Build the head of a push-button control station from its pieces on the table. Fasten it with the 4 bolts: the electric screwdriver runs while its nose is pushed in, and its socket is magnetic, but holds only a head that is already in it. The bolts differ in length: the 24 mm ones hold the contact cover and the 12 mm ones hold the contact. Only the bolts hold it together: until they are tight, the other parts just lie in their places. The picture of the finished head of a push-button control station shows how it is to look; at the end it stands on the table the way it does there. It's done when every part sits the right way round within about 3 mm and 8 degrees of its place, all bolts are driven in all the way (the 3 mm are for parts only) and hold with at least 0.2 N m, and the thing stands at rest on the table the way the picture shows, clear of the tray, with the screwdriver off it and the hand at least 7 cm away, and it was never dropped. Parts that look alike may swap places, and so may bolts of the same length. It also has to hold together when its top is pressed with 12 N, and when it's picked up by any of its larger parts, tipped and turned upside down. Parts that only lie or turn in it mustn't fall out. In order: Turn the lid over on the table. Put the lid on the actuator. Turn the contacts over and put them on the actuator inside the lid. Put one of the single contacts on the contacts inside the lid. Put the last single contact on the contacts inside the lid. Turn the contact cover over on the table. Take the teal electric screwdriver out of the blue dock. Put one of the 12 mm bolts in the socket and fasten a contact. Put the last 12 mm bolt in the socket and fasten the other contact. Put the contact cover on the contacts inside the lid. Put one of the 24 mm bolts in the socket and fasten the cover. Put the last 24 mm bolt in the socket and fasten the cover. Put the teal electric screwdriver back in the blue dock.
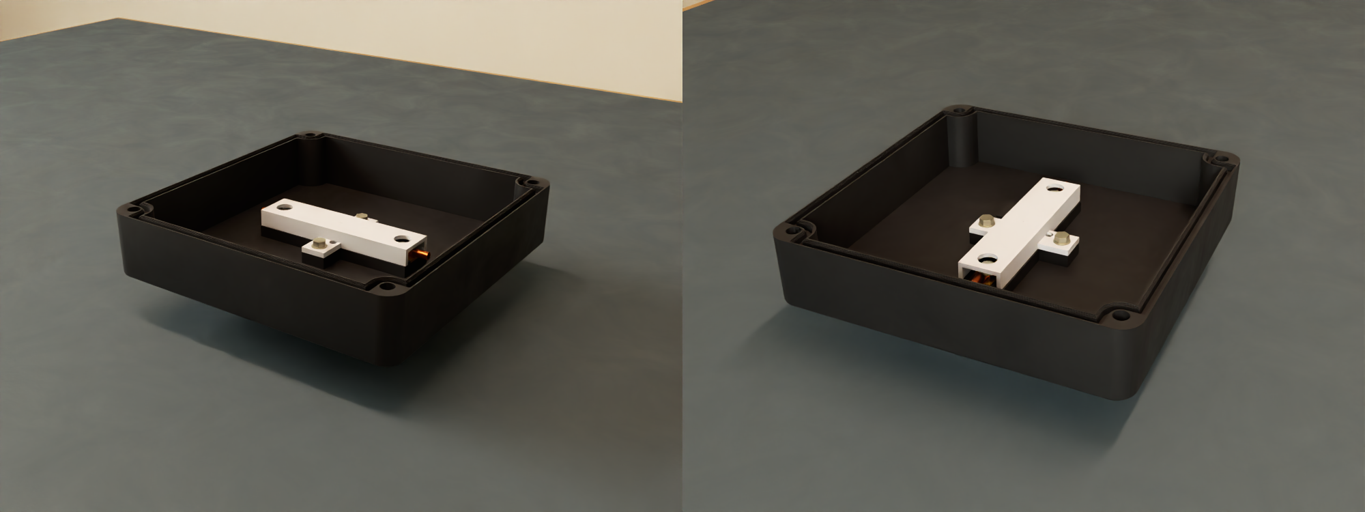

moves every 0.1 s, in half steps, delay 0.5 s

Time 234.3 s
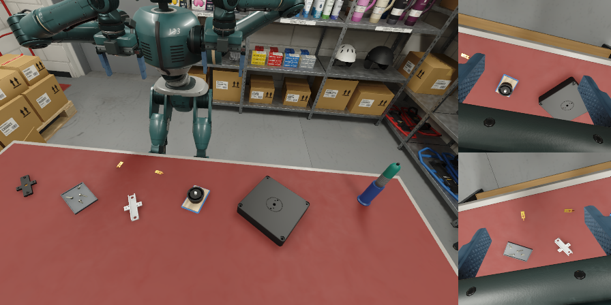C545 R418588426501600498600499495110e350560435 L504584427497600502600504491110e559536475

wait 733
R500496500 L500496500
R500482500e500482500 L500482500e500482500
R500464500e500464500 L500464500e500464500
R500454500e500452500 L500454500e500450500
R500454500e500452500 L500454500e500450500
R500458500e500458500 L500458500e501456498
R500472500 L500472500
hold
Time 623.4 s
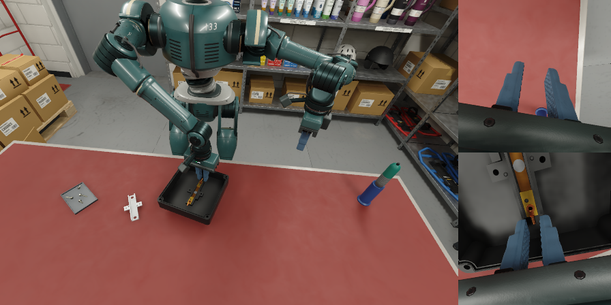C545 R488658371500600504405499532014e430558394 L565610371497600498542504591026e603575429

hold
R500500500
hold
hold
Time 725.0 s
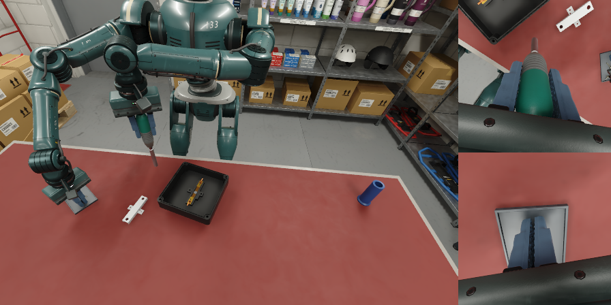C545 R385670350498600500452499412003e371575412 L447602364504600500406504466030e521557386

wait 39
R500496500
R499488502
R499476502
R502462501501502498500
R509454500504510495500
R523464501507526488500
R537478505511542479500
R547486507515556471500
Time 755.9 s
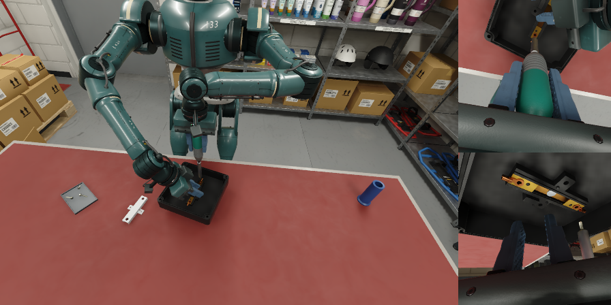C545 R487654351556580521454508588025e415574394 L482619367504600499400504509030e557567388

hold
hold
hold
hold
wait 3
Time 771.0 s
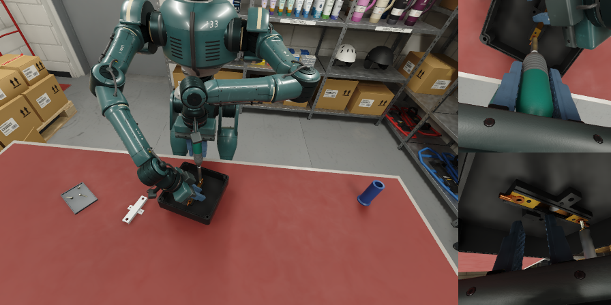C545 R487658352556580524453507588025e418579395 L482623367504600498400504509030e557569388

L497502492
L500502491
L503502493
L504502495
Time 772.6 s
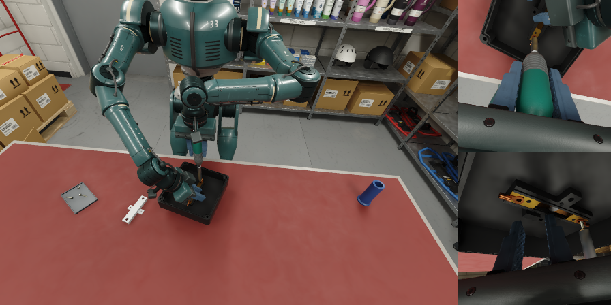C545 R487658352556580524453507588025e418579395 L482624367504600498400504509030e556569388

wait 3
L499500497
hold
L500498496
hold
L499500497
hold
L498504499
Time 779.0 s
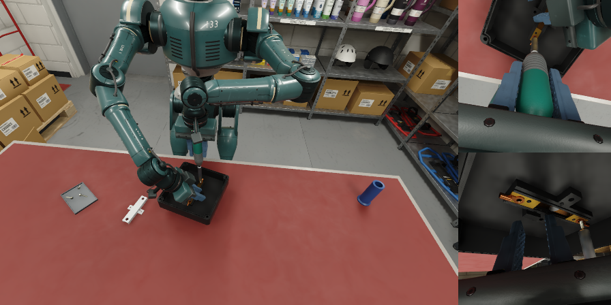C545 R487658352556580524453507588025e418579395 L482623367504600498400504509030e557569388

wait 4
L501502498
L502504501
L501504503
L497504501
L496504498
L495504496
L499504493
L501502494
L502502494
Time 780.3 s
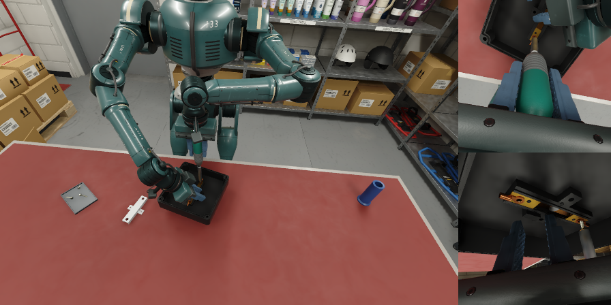C545 R487658352556580524453507588025e418579395 L482623367504600498400504508030e557569388

L504502495
L505502498
L502502501
L499504502
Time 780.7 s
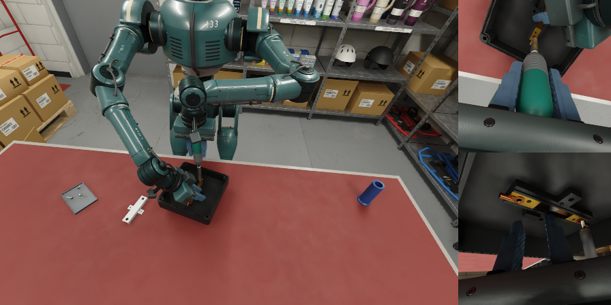C545 R487658352556580524453507588025e418579395 L482623367504600499400504509030e556569388

hold
L496504498
L497504497
L501500498500500500500
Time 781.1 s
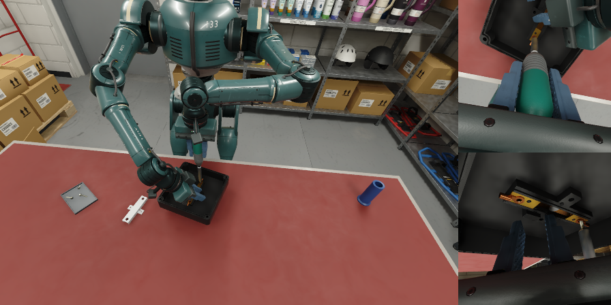C545 R487658352556580524453507588025e418579395 L482623367503600498400504509030e557570388

L501500498
hold
L500500496502500501500
hold
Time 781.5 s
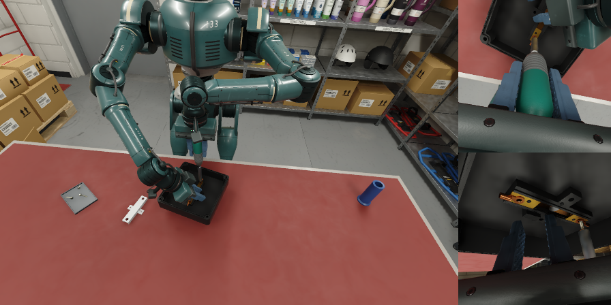C545 R487658352556580524453507588025e418579395 L482623367504600498400505509030e556569388

hold
R499522502
hold
hold
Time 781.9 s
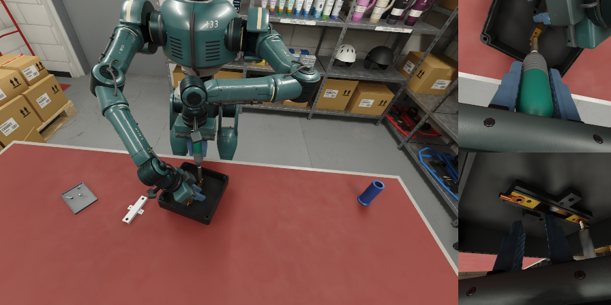C545 R487658352556580524453507588025e418579395 L482623367504600498400504509030e556569388

hold
L499498497
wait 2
L501504498
hold
L499504497
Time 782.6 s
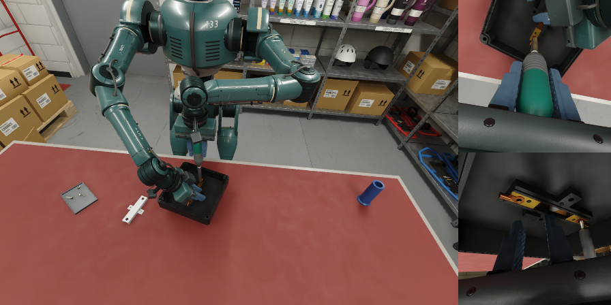C545 R487658352556580524453507588025e418579395 L482623367504600498400504509030e556569388

L499502497
hold
hold
hold
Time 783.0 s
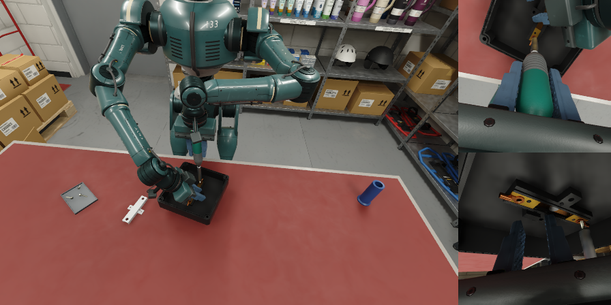C545 R487658352556580524453507588025e418579395 L482623367504600498400504509030e556569388

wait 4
L502502496
L505500498
hold
L503500497
hold
L502502496
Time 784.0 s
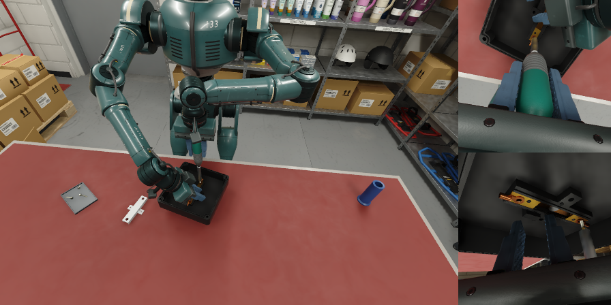C545 R487658352556580524453507588025e418579395 L482623367504600498400504509030e556569388

L502504494
hold
L503504497
L502504501
L499502502
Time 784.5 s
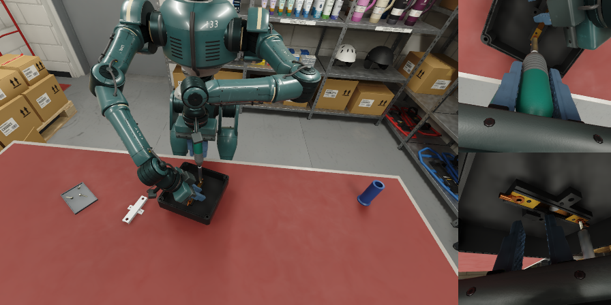C545 R487658352556580524453507588025e418579395 L483623367504600498400504509030e557570388

L496502500
L494502498
L495504496
L499504493
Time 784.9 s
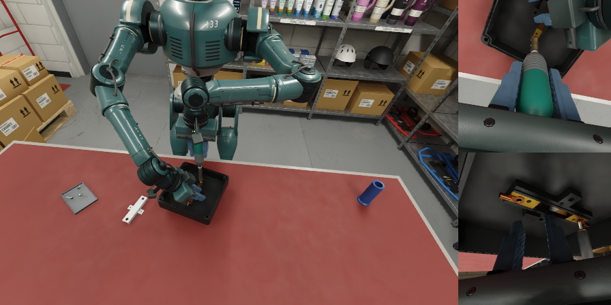C545 R487658352556580524453507588025e418579395 L483623367503600498400503509030e558570388

L501504494
L502502496
L501500498
hold
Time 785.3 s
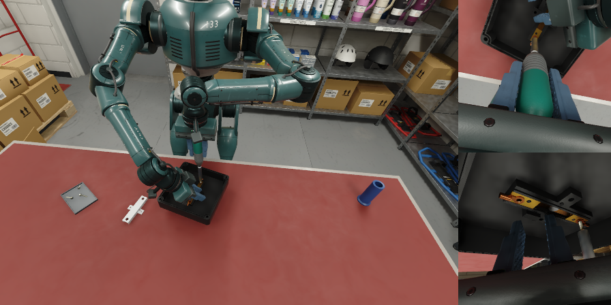C545 R487658352556580524453507588025e418579395 L482624367504600498400505509030e556569388

hold
hold
hold
hold
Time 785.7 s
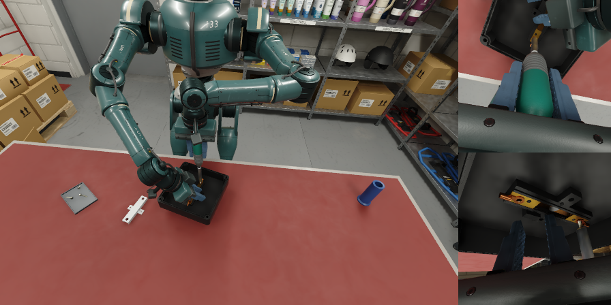C545 R487658352556580524453507588025e418579395 L482624367504600498400504509030e557570388

hold
hold
L500500500
hold
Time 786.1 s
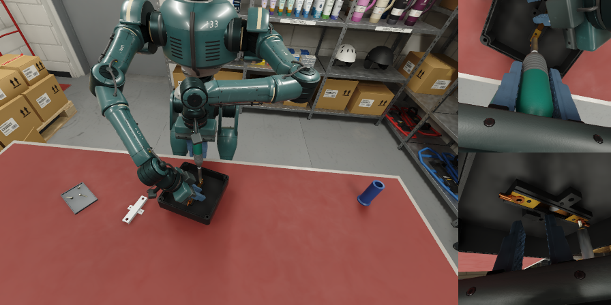C545 R487658352556580524453507588025e418579395 L482624367504600498400504509030e557570388

hold
L499502497
hold
L500502500
L499502502
L497502501
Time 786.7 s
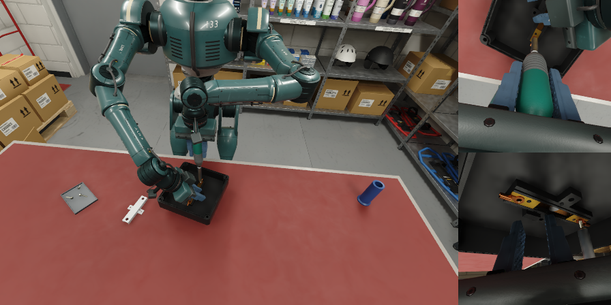C545 R487658352556580524453507588025e418579395 L482624367504600498400504509030e557570388

L497500497
L499500493
L501500494
L504500495501500503500
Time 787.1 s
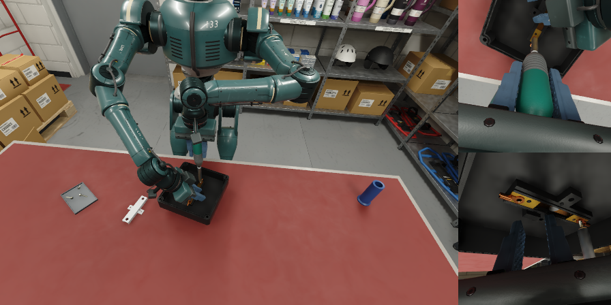C545 R487658352556580524453507588025e418579395 L482624367504600497400504509030e557570388

L505500498
L504500502
hold
L497500501
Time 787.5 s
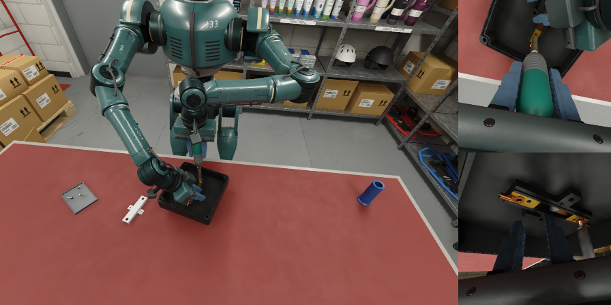C545 R487658352556580524453507588025e418579395 L482624367504600498400505509030e556570388

L497502501
L496502498
hold
L499502497
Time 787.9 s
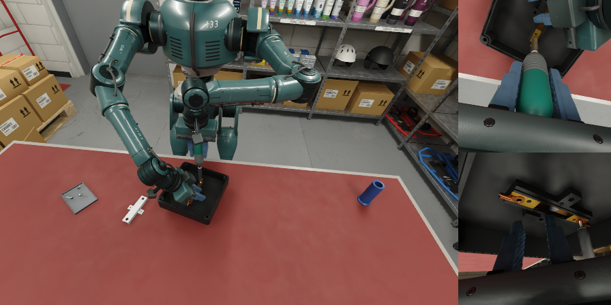C545 R487658352556580524453507588025e418579395 L483624367503600498400503509030e557570388

L499504497
L499506497
L499506497
hold
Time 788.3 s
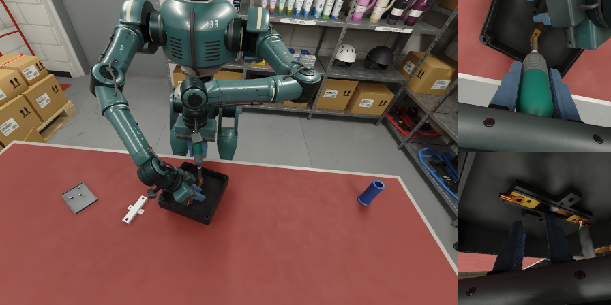C545 R487658352556580524453507588025e418579395 L482624367504600498400504509030e557570388

hold
hold
hold
hold
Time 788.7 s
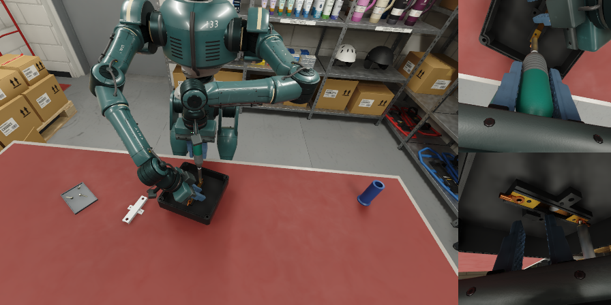C545 R487658352556580524453507588025e418579395 L482625367504600498400504509030e556570388

hold
L499506497
L499510497
L498510499
L498512499
hold
L499510497
L499512497
hold
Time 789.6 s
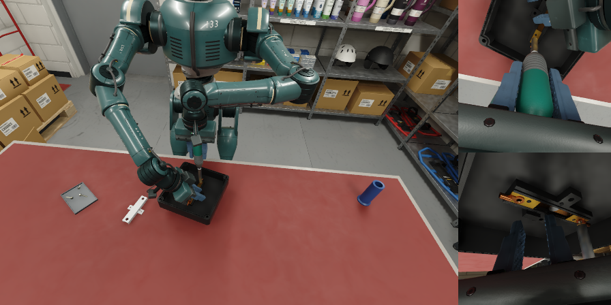C545 R487658352556580524453507588025e418579395 L482626367504600498400505509030e556571388

hold
L498512499
hold
hold
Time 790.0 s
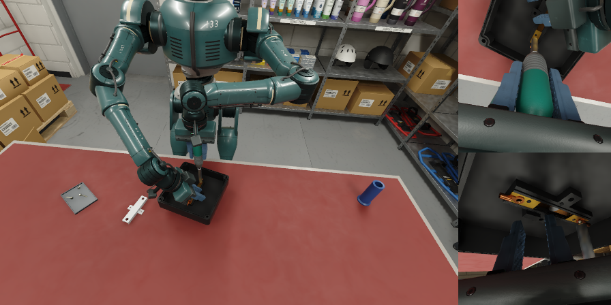C545 R487658352556580523453507588025e418579395 L482626367504600498400505509030e556571388

L499512497
hold
hold
L498512499
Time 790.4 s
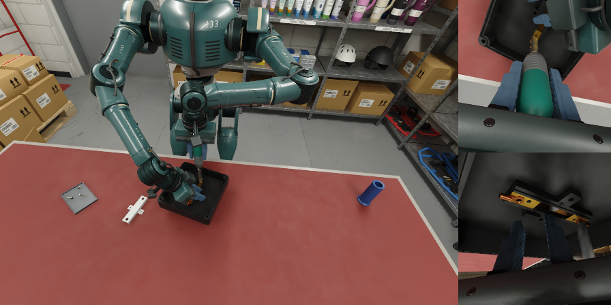C545 R487658352556580523453507588025e418579395 L482626367505600498400505508030e556571388

hold
L498512499
L499514497
hold
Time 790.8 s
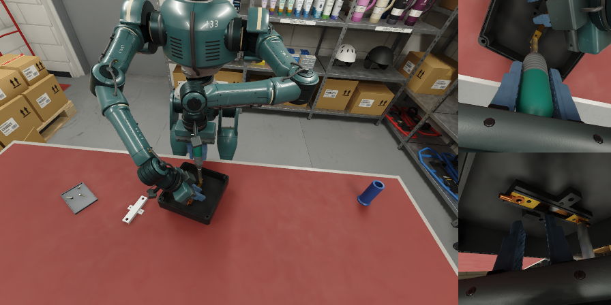C545 R487658352556580523453507588025e418579395 L482627367505600498400505509030e556571388

hold
hold
hold
L498512499
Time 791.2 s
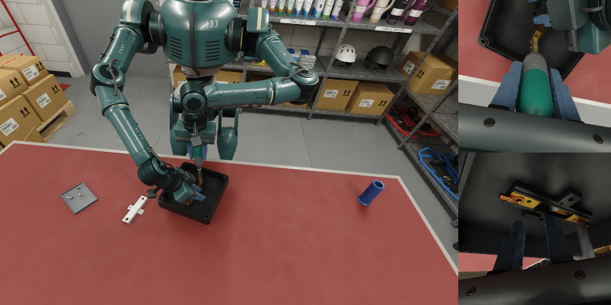C545 R487658352556580523453507588025e418579395 L482627367505600498400505509030e556571388

hold
L498514499
hold
hold
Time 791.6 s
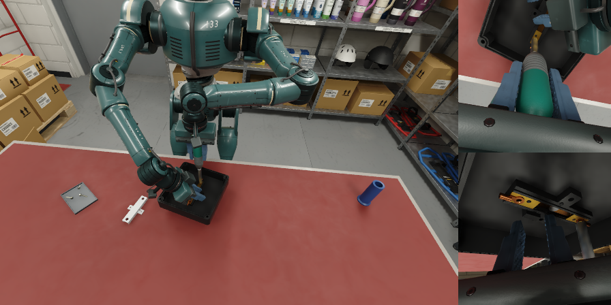C545 R487658352556580523453507588025e418579395 L482627367505600498400505509030e556571388

hold
hold
hold
L499512497
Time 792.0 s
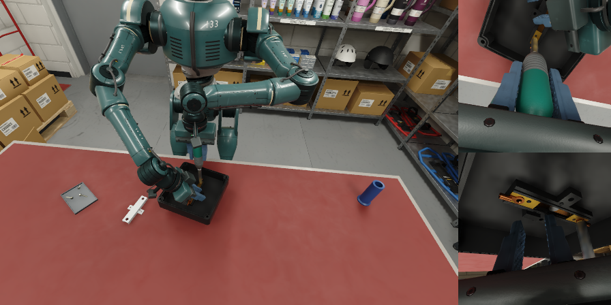C545 R487658352556580523453507588025e418579395 L482627367505600498400505509030e556571388

hold
L499512497
hold
L498512499
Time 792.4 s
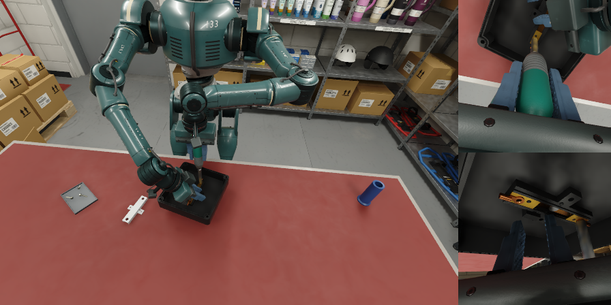C545 R487658352556580523453507588025e418579395 L482627367505600498400505509030e556571388

hold
hold
Le499542506
hold
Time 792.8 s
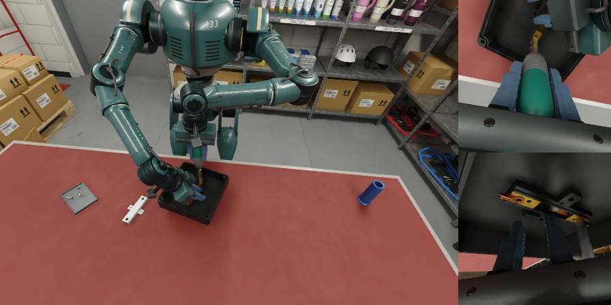C545 R487658352556580523453507588025e418579395 L482628367505600498400505508030e556572388

L499510497
L499504497
L499500497
L499496497
L499492497
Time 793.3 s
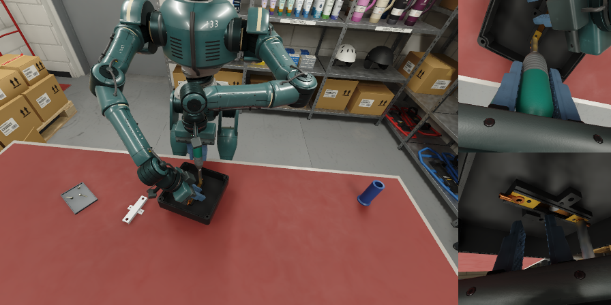C545 R487658352556580523453507588025e418579395 L482628367505600498400505508030e556576388

L499488497
L496472498
L496460498
L499452497
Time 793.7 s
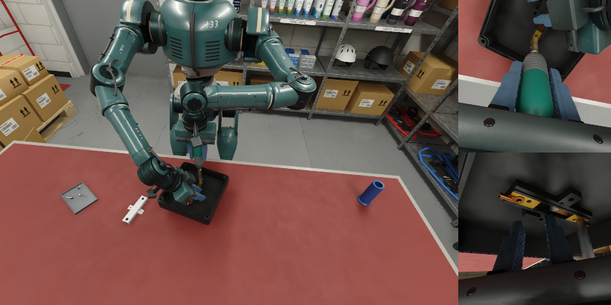C545 R487658352556580524453507588025e418579395 L482627367504600498400505508030e556576388

L502444496
L501448498
L499462497
L499482497
